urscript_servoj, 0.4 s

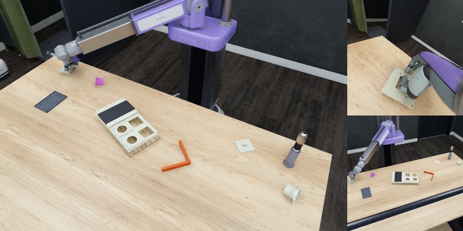R joints 44 75 282 -40 -84 133, 489 -614 14, 7 -28 -96, -96 -26 0, 0, tips 18 34 104, 19 60 104, 7 33 73, -8 29 66, -17 31 59. Torso joints 660. Base. Camera 1425 619 1021, -62 -33 -71, -48 88 1
servoj([0.7732, 1.3075, 0.282, -0.6981, -1.4677, 2.3300])
rq_move(255)
set_thumb([0.018, 0.034, 0.104])
set_index([0.019, 0.060, 0.104])
set_middle([0.007, 0.033, 0.073])
set_ring([-0.008, 0.029, 0.066])
set_little([-0.017, 0.031, 0.059])
set_torso([0.660])
set_base([0.000, 0.000, 0.0000])

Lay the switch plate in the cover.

servoj([0.7707, 1.3140, 0.280, -0.6976, -1.4747, 2.3273])
set_thumb([0.016, 0.036, 0.102])
set_index([0.019, 0.055, 0.102])
set_ring([-0.008, 0.029, 0.065])
set_little([-0.016, 0.031, 0.060])
